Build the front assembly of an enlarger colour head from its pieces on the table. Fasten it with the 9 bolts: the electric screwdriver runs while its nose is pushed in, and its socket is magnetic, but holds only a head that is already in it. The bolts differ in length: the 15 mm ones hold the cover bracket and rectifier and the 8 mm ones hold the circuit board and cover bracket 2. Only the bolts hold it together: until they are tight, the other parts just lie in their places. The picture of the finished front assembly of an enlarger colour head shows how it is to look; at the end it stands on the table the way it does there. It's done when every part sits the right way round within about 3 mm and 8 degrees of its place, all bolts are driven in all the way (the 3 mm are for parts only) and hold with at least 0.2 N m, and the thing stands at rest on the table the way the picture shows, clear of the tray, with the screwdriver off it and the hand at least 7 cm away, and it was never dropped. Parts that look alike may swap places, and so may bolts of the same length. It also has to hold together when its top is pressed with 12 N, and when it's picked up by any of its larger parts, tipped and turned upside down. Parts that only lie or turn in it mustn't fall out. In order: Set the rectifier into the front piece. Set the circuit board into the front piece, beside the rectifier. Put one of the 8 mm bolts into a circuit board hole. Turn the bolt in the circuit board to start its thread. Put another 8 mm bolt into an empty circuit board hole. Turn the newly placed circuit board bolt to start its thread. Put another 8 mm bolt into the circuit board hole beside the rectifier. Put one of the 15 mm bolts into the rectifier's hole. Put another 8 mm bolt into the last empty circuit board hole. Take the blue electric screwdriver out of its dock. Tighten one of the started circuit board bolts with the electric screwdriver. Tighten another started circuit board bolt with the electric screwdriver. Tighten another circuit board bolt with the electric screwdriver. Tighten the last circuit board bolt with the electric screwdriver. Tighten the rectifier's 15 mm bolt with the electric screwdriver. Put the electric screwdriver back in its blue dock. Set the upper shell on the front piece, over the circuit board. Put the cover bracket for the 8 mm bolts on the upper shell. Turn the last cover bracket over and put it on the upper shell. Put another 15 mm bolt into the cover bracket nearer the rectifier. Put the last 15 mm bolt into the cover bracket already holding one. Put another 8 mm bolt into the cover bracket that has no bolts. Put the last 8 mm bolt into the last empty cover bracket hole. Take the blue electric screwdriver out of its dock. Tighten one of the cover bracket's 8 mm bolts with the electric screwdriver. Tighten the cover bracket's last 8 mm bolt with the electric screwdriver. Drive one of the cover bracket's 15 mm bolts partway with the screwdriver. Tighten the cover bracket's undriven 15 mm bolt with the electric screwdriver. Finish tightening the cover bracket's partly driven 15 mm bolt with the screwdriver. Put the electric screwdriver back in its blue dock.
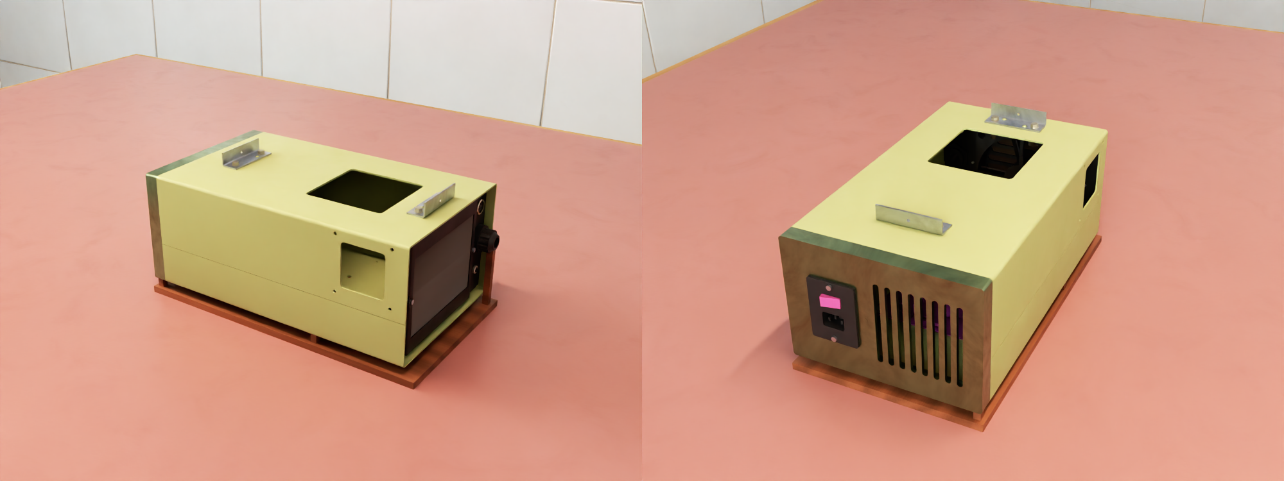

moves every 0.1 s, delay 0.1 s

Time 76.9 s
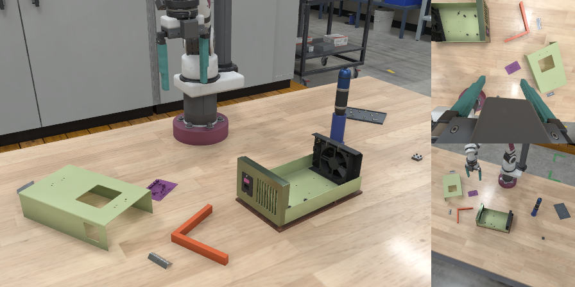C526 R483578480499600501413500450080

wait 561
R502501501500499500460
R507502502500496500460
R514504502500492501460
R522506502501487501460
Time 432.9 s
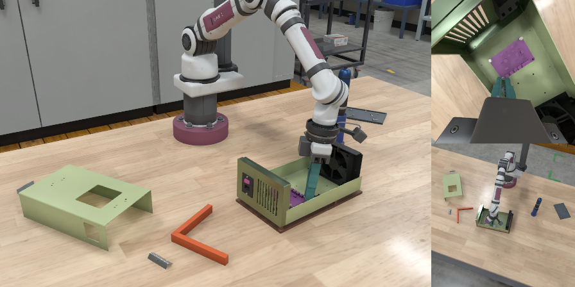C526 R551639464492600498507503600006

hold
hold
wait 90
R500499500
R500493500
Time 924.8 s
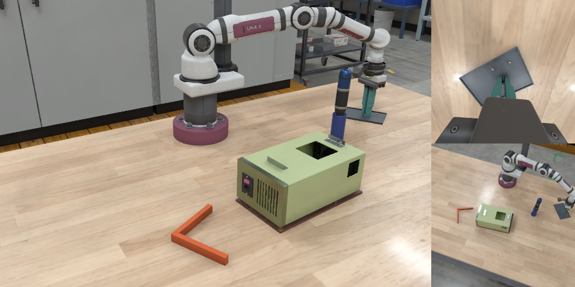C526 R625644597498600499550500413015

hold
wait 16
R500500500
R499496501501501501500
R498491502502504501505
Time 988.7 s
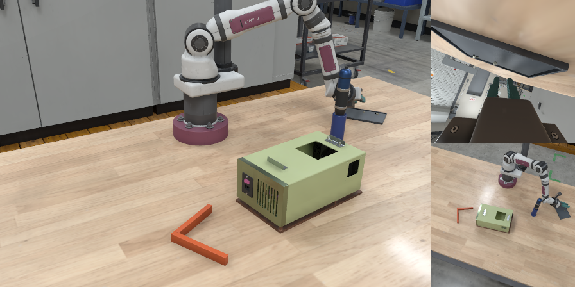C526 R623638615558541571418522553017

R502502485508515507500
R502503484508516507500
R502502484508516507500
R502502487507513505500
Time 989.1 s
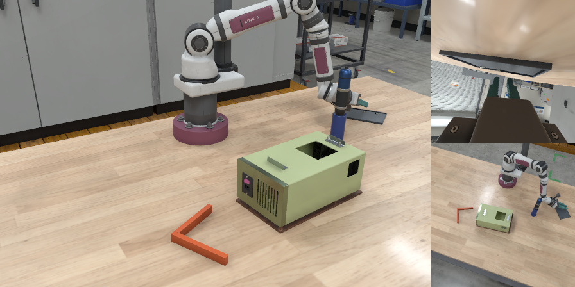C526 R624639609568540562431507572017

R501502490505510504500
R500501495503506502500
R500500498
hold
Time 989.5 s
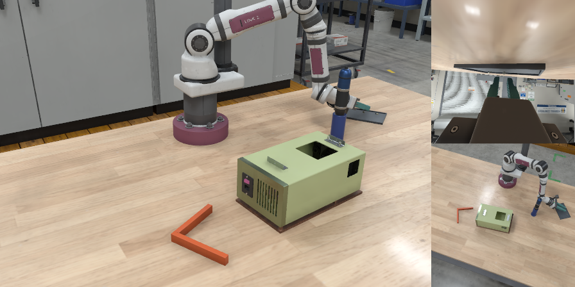C526 R625639606573539556440499580017

hold
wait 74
R500500500500500500495
R500500503499498499500
R500499507498496498500
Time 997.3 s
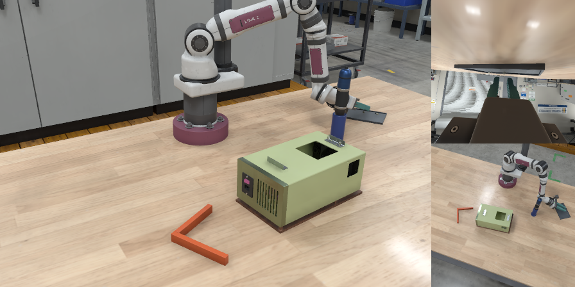C526 R625639606573539556439500579015

R500498511496492496500
R500497515494489494500
R500497517493486492500
R499497518492485492500
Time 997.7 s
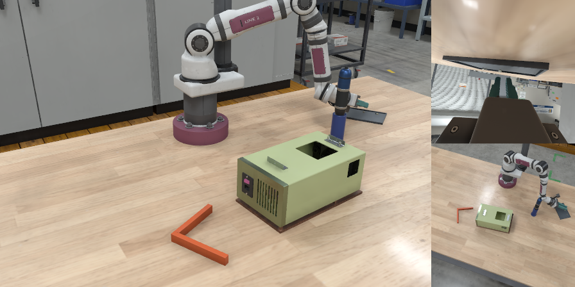C526 R625639611568538563429511569012

R499497517492485491500
R499497517493485491500
R498498515493485491500
R498498513492485491500
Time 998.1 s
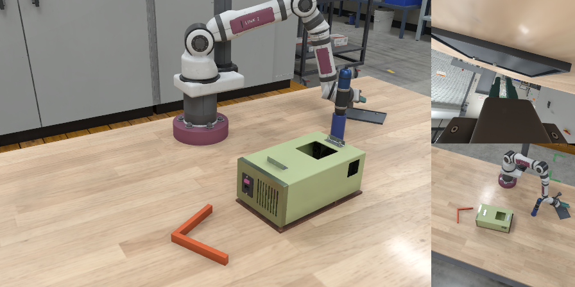C526 R624638618558538572418527551012

R498498511492484491500
R498497509493484491500
R497498506493484491500
R497498505493485491500
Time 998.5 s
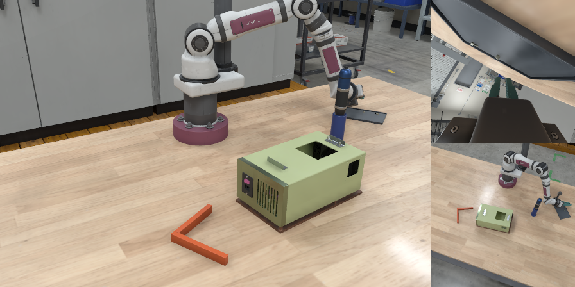C526 R623637622546539580414543528012

R496499504493485491500
R496499503493485491500
R496499501492485491500
R496499500492484491500
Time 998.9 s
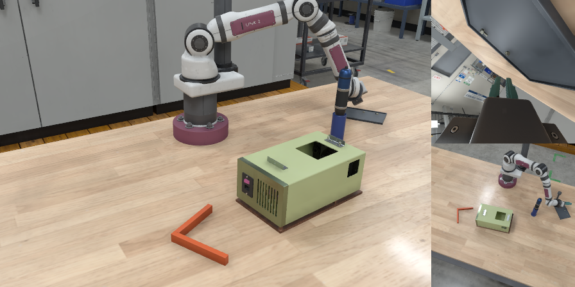C526 R622636623534543584417556505012

R495499500492484491500
R495499500493485491500
R495499499493485491500
R495499498492485491500
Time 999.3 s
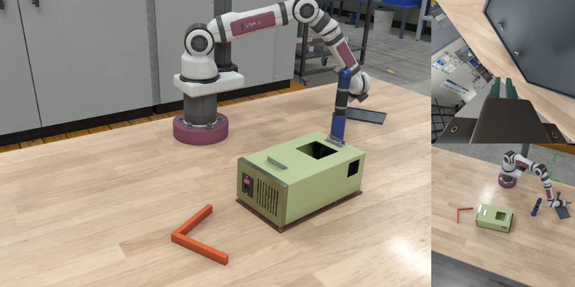C526 R620636623521548585427565481012

R495500496492485491500
R496499496492484491500
R496500495492484491500
R496500495492485491500
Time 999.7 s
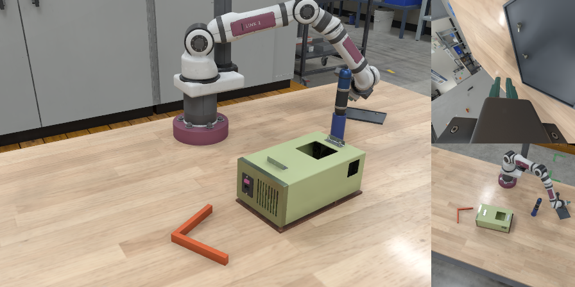C526 R619636621509556583442570459012

R497500494492485492500
R497499494491485492500
R497499493491485492500
R498499493491485492500
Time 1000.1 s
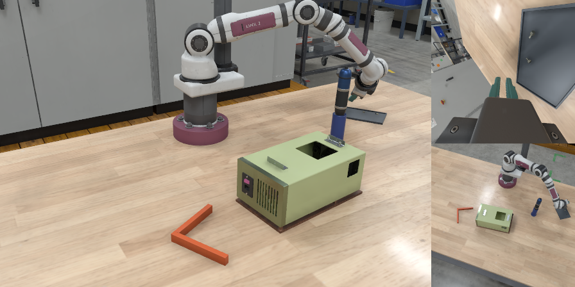C526 R617635618499565576462570440012

R499500493491485492500
R499500494491484492500
R499499495491485492500
R499499495491485492500
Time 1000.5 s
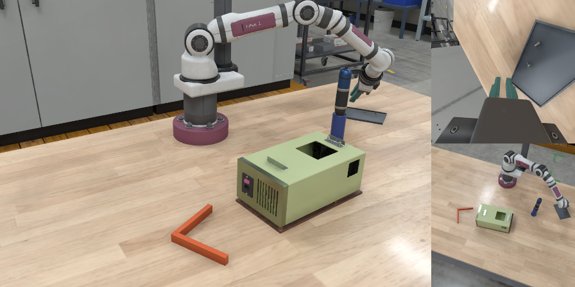C526 R617635616491574567484565426012

R500499494490485492500
R500500494490485492500
R501499494490485492500
R502499494490485493500
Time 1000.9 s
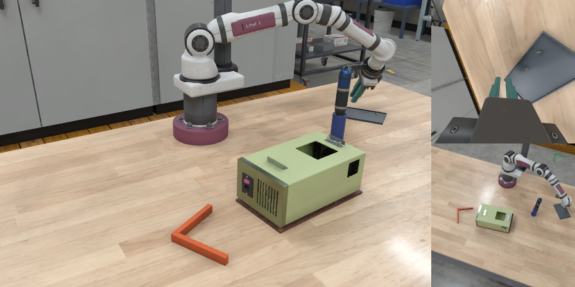C526 R617635613487584553509555417012

R502499494490485493500
R503499494490485493500
R504498494490485493500
R504498494490485493500
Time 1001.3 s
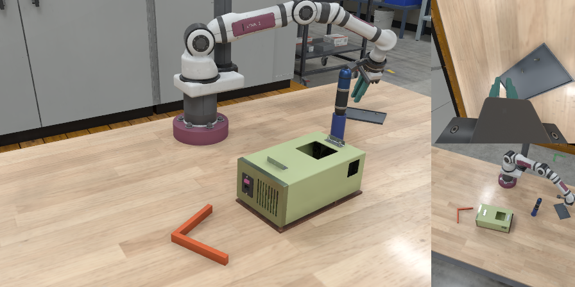C526 R619634611486591538532541414012

R505499494490485493500
R505500495490485493500
R505502495490485493500
R506501495490485493500
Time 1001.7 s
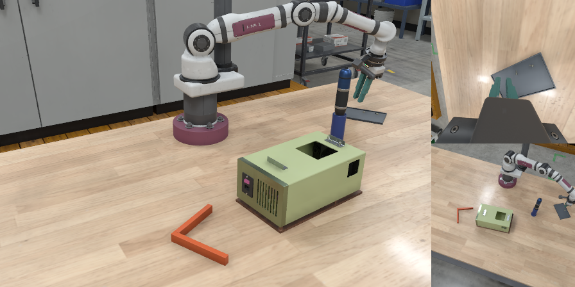C526 R621634609489597523553525419012

R507501495489485493500
R508501495489485493500
R508505495489485494500
R508509495490486494500
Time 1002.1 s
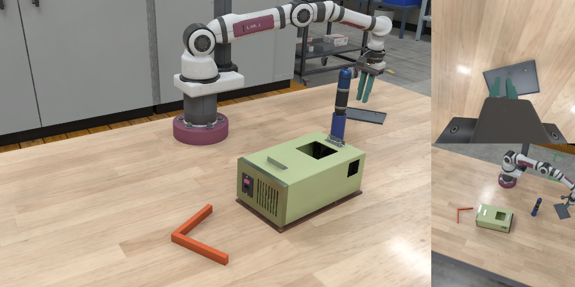C526 R624635607495600506571508430012

R507513497492490496500
R504515498496495498500
R502512500
R501506500500500499500
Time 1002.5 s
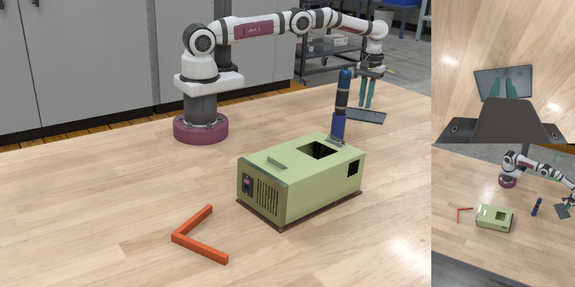C526 R625640606498600499578501437012

hold
hold
hold
hold
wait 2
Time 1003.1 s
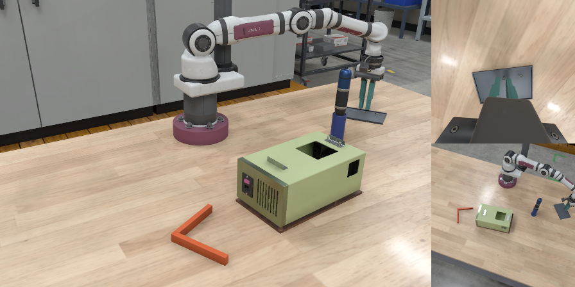C526 R626640606499600499578500437012

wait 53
R500501500500501500500
R500502500500502500500
R500505500500503500500
R500508499500504500500
R500508499500504500500
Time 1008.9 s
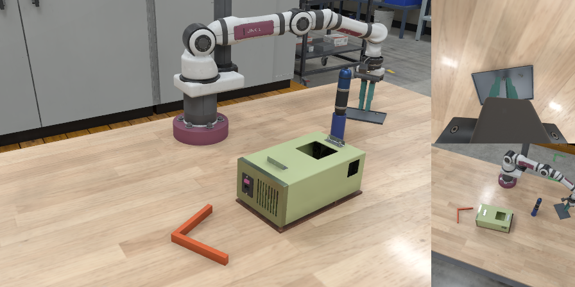C526 R626642606499600499575500434012

R500506499500504500488
hold
hold
R500500500
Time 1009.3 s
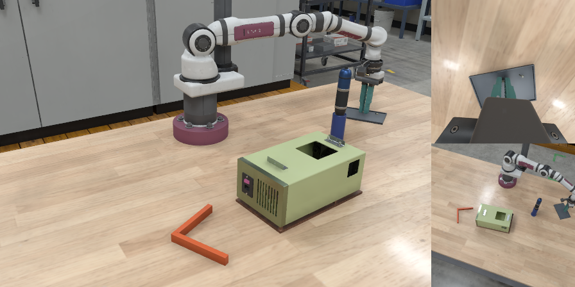C526 R626644605499600499573500431006

hold
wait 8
R500498500
R499494500500501500500
R497493500500504500500
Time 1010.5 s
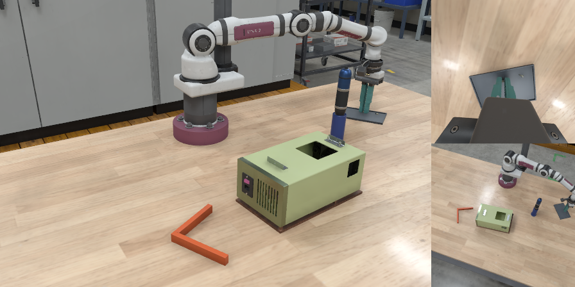C526 R625643605499600499572500431006

R495494498500509500500
R495498497500512501500
R496502497500511501500
R497505498500507500500
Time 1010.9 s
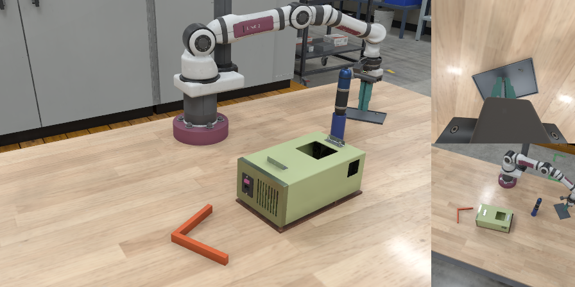C526 R624642604498600499562500422006

R499506499500504500514
R500505499500501500506
R500503500
hold
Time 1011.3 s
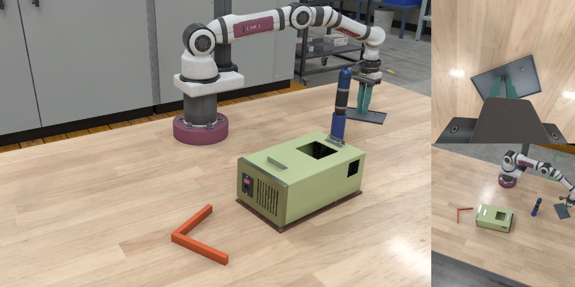C526 R623644604499600499560500420020

hold
hold
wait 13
R499498500500501500500
R498493500501502501500
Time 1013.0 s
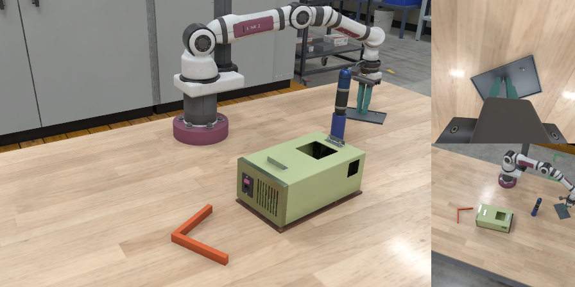C526 R623644604499600499559500420012

R495490501503505502505
R490490502506511505500
R487492504508515507500
R486494505509516507500
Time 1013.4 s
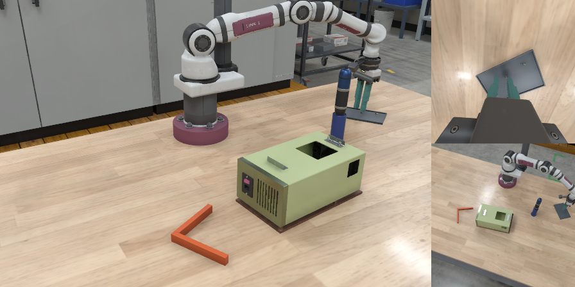C526 R620640605493600507548509413017

R488496507509515507500
R491497508509515507500
R492498509510515507500
R492498509510516507500
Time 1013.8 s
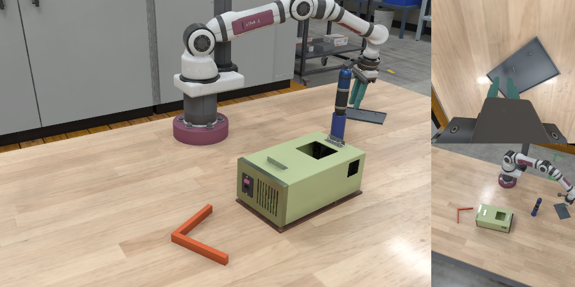C526 R616639608487597521527524407017

R494497508510516507500
R494496509510515508500
R494496508510515508500
R495496507510515507500
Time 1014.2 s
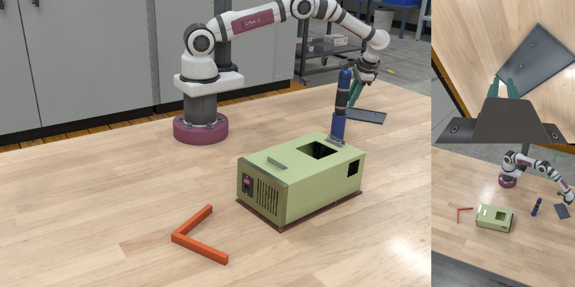C526 R613637611484591538502538408017

R496497507510516507500
R496497508510516507500
R498497508509515507500
R499498508509515507500
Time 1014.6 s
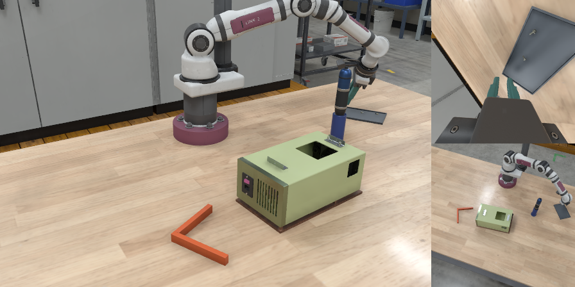C526 R611636614485584553478549416017

R499499507510515507500
R499499507510515507500
R500499508510516507500
R501499508510516507500
